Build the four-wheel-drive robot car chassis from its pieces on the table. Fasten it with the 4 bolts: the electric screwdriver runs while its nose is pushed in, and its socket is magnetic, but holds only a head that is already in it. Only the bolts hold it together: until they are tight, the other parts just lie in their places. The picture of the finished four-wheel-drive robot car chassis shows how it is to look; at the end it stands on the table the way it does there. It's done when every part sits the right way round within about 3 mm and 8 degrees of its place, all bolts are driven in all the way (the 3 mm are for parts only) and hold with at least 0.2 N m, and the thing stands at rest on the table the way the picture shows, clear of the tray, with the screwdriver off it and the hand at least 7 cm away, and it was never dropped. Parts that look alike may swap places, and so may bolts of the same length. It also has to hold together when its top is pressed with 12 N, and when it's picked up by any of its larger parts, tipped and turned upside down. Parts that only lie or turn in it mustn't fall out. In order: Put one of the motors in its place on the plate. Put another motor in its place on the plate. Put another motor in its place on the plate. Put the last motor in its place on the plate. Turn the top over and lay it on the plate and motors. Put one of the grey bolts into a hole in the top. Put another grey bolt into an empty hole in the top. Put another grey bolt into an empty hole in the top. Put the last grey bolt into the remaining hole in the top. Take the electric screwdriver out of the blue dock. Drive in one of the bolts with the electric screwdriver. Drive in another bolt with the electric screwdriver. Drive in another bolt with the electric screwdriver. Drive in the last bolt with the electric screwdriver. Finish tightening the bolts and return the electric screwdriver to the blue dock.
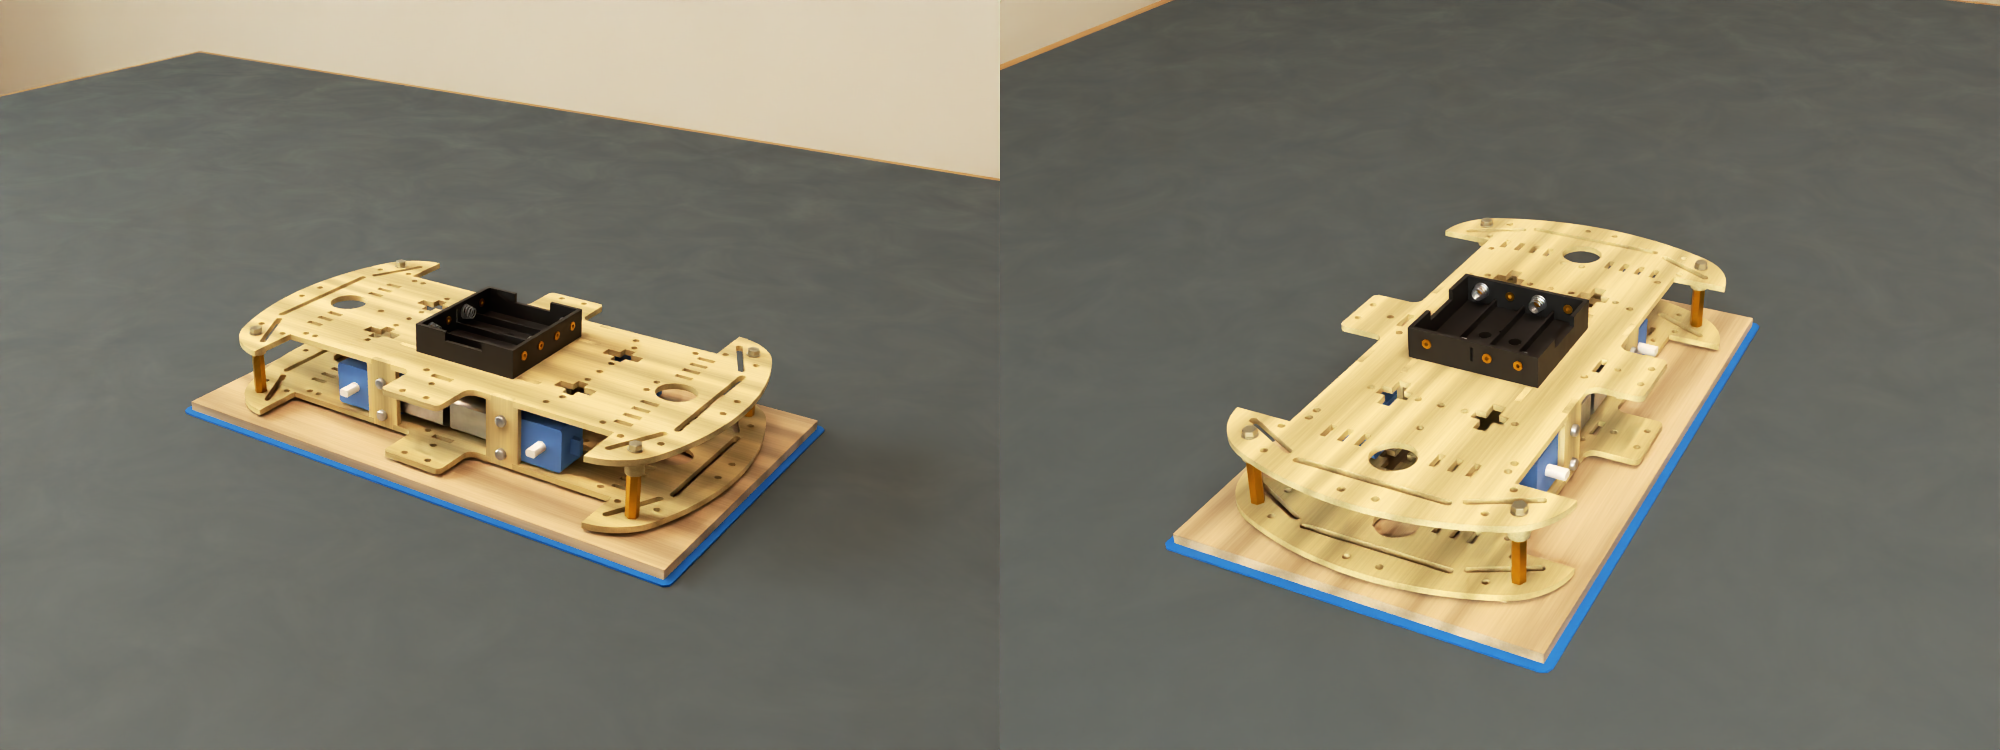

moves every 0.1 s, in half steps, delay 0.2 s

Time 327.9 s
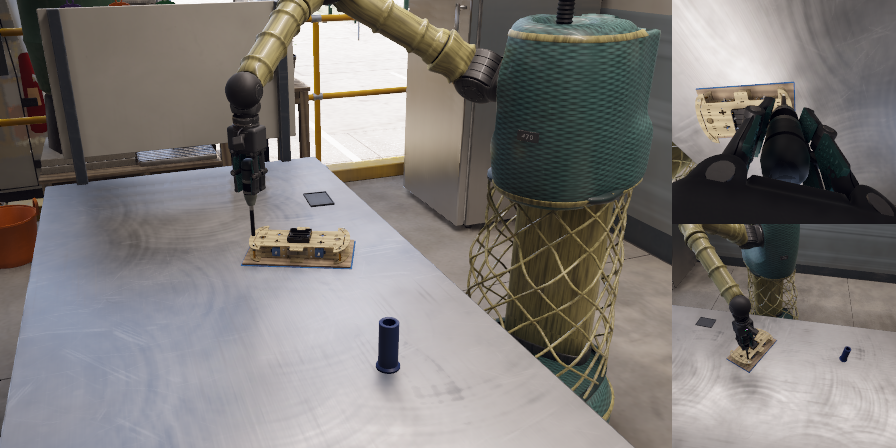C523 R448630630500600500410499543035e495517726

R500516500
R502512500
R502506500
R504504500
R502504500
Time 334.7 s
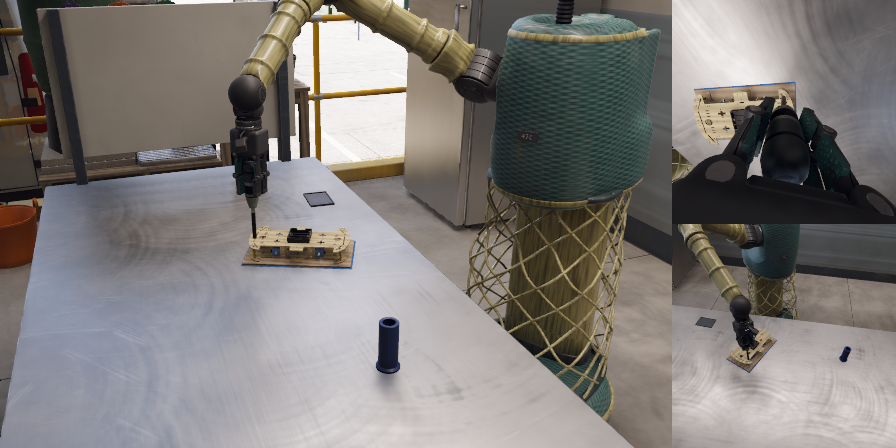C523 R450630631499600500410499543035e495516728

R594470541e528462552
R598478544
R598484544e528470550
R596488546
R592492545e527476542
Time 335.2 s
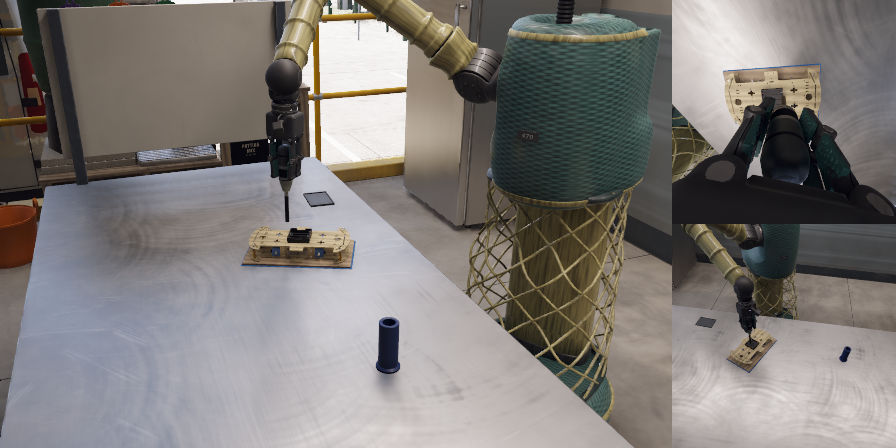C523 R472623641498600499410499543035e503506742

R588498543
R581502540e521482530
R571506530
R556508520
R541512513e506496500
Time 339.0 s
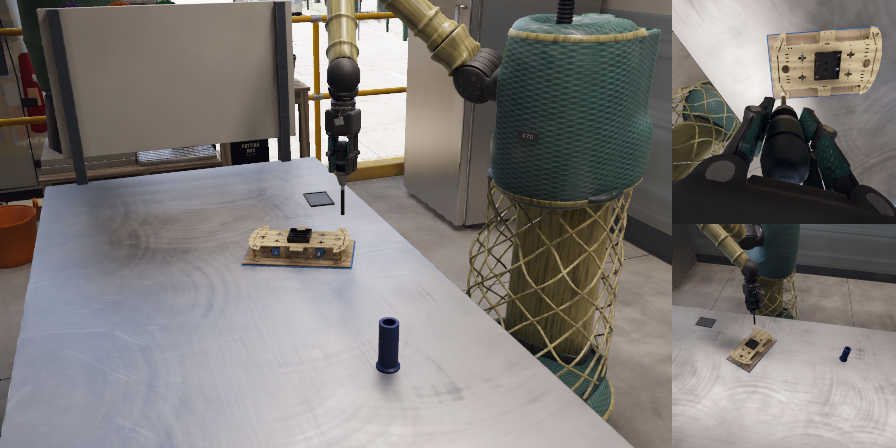C523 R505626656499600500410499543035e512497753

R504526498e488510481
R504524500
R502518500500500500500
R502514498
R502510498
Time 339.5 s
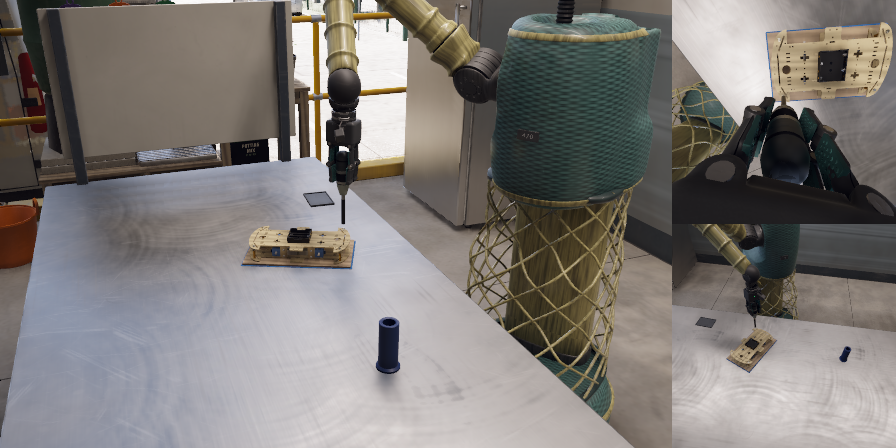C523 R506633656499600500410499543035e509498749

R502508498
R502504500
R502502500
R502504502
R500506502
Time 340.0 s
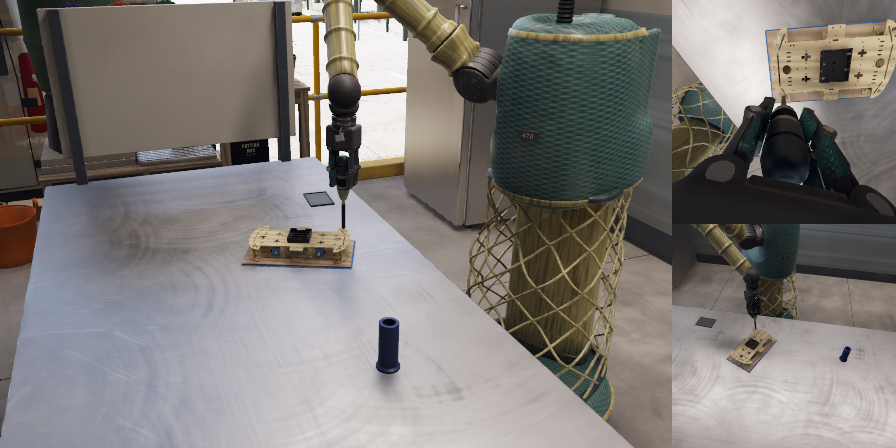C523 R506635655499600500410499543035e509499746

R500506502
R500506502
R502508502
R500510502
R500510500e494510497
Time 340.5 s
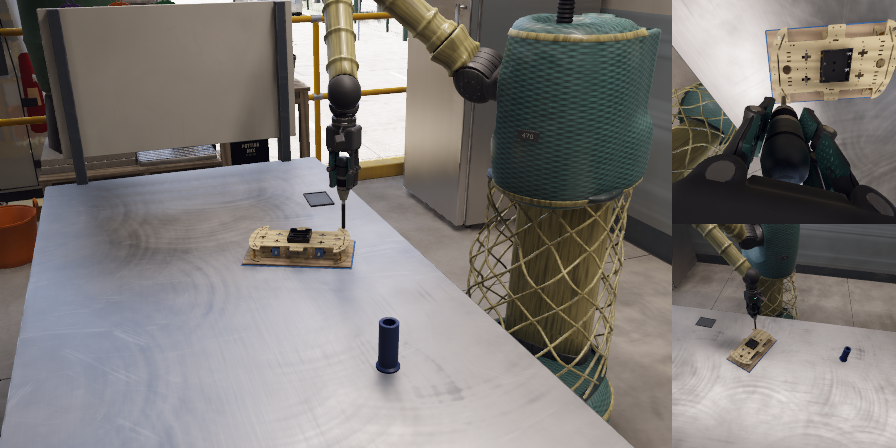C523 R506636656499600500410499543035e508499746

R500510500
R500512500
R500514500
hold
R500516500
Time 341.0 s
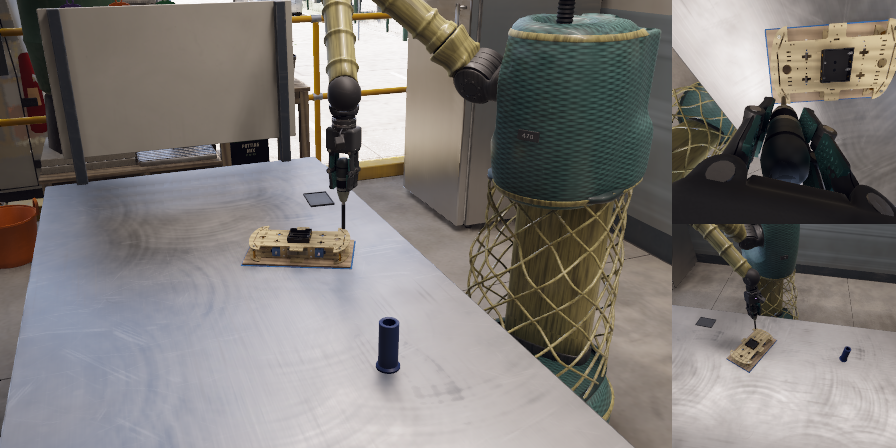C523 R506637656499600500410499543035e508500746

hold
hold
hold
hold
hold
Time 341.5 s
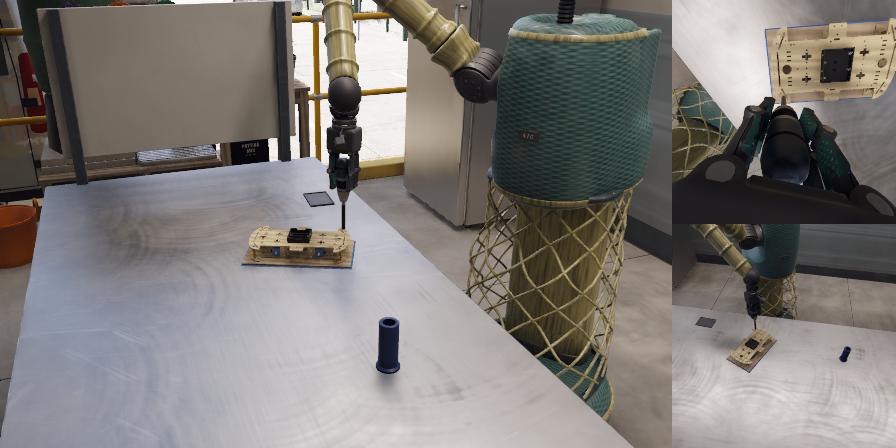C523 R506637655499600500410499543035e508500745

hold
hold
hold
hold
hold
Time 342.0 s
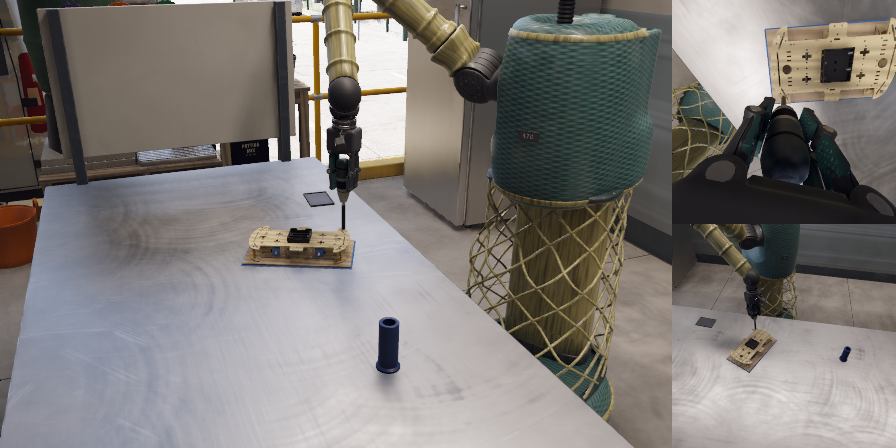C523 R506637655499600500410499543035e508500745

hold
hold
hold
hold
hold
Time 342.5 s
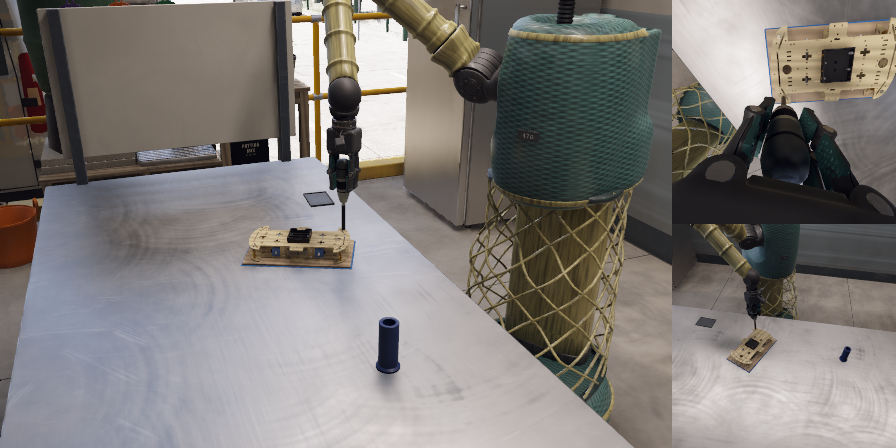C523 R506637655499600500410499543035e508500745

hold
hold
hold
hold
hold
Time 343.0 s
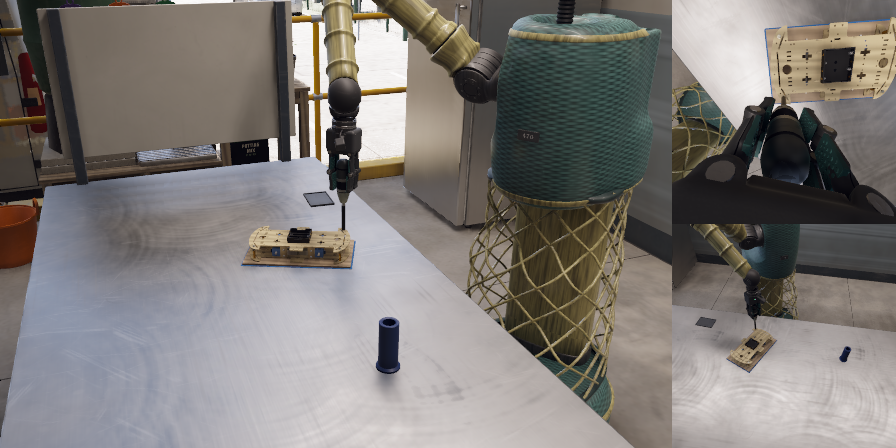C523 R506638655499600500410499543035e508500745

hold
hold
hold
hold
hold
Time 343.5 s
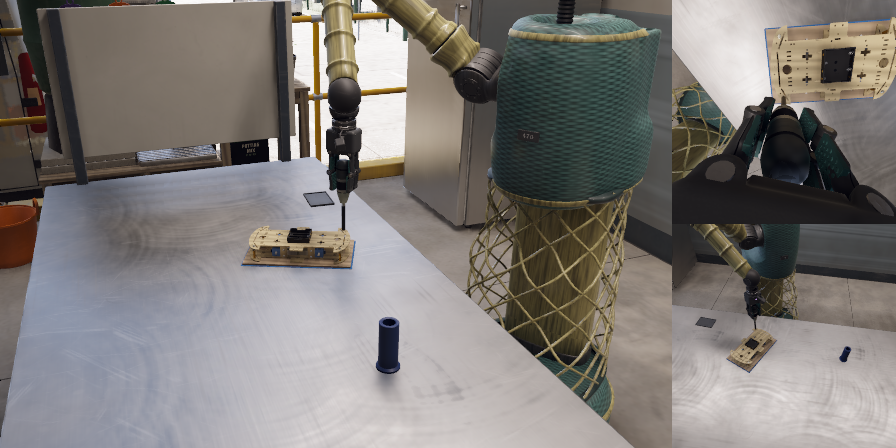C523 R506638655499600500409499542035e508500745

hold
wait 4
R500504500
R500500500
R500486500
R500472500
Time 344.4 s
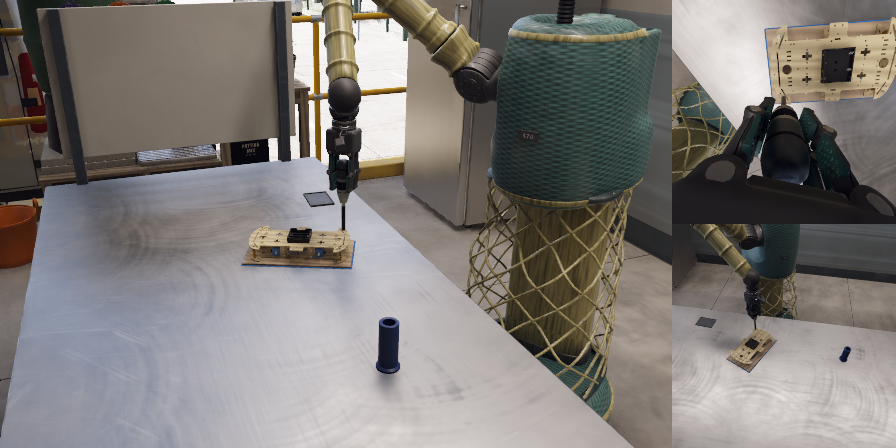C523 R506638655499600500410499543035e508500745

R502474500
hold
hold
hold
hold
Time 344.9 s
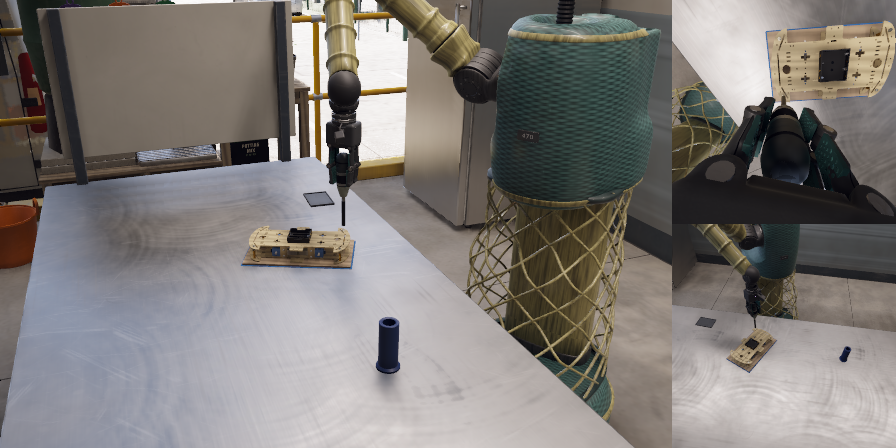C523 R506633656499600500410499543035e509498748

hold
hold
hold
hold
hold
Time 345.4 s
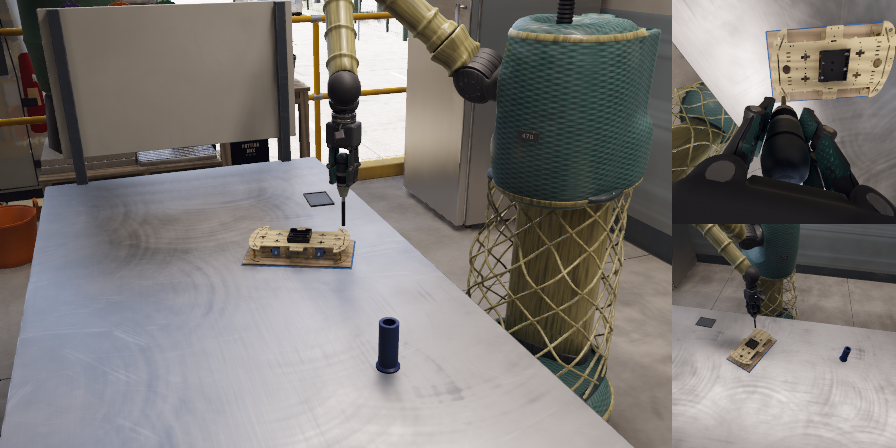C523 R506634655499600500410499543035e509498747

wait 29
R500492496
R499478488e502500504
R498468474
R498468446
R497476420e496494432
R497488408
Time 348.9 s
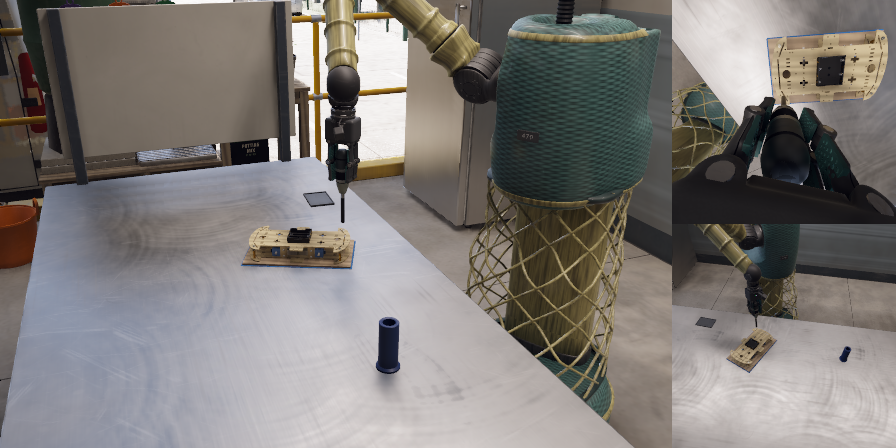C523 R505629652499600500410499543035e510498747

R497498410
R496504426e494510430
R495506442
R495512464
R498514480
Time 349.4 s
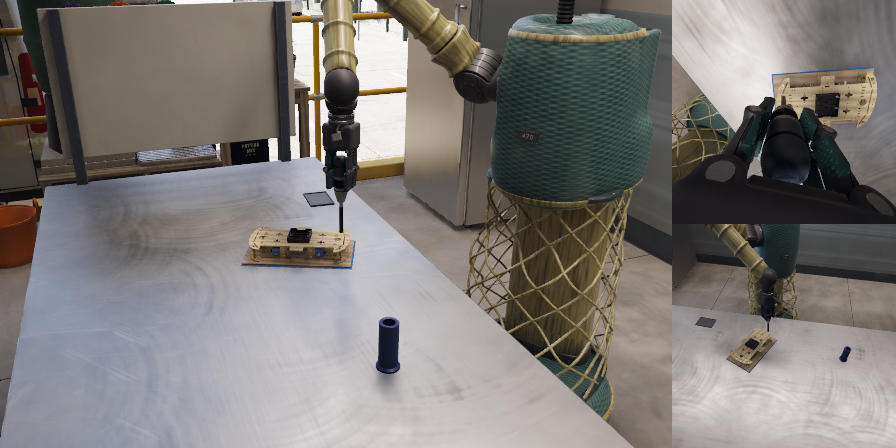C523 R504628630499600501410499543035e509498727

hold
hold
R500496500
hold
hold
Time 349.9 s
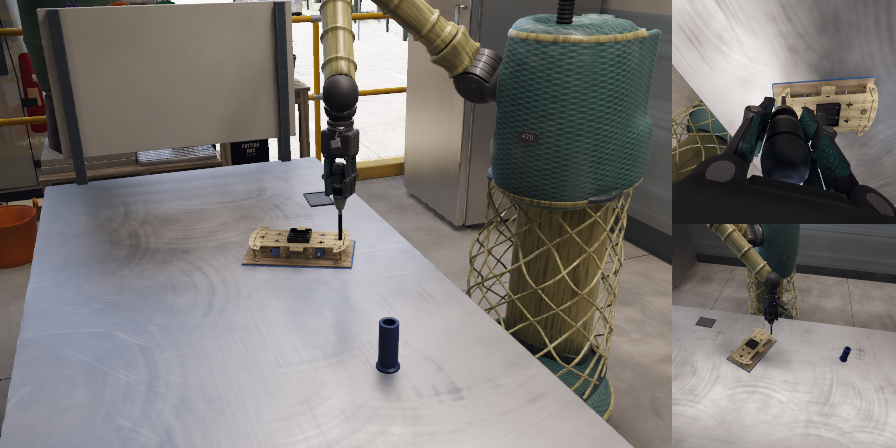C523 R504630626499600500410499543035e508499721

hold
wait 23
R502500500
R502506500
R500512500
R500514500e494510497
